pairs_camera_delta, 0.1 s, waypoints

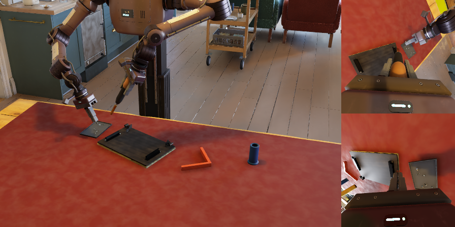R -358 27 1905, 41 86 30, -72 11 68, 2. L -198 -105 1749, -47 70 53, -42 -71 57, 34. Base. Camera 1007, -1 -89 -46

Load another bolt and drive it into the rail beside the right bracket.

R: position x=+5 y=-4 z=-13 rotation rx=-10.2 ry=-15.9 rz=-9.3 grip=-2 | L: position x=+1 y=-2 z=+0 rotation rx=-0.1 ry=-0.4 rz=-0.5 grip=-34 | base forward=+0 left=+0 turn_left=+0.0
